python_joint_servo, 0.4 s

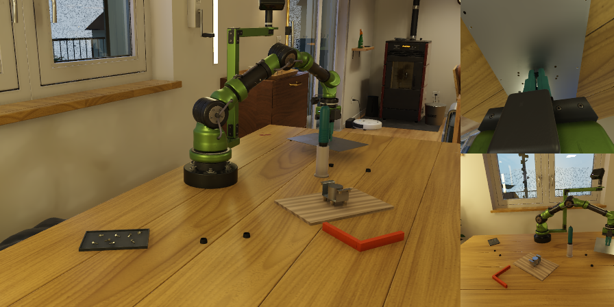R joints -56 54 20 62 -40 78 78, 228 507 818, 0 0 -100, -42 -91 0, 7. Camera 716 -1305 1244, -43 87 -26, 90 45 1
arm.servo_j([-0.969, 0.946, 0.353, 1.087, -0.701, 1.365, 1.355])
arm.gripper.move(0.007)

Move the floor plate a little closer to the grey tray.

arm.servo_j([-0.916, 0.712, 0.461, 1.386, -0.701, 1.320, 1.394])
arm.gripper.move(0.000)
